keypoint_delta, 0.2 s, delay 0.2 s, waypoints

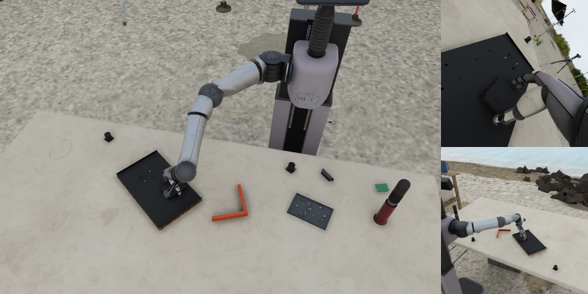R -196 1081 745, 1 100 1, -63 0 78, 74, tips 13 -4 105, 20 83 106, 5 83 105, -9 34 55. Base. Camera 1125, -1 76 65, 100 1 0

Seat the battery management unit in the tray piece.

R500515499497501504503500498t500500500i500499500m500500500r500500499 B500501500
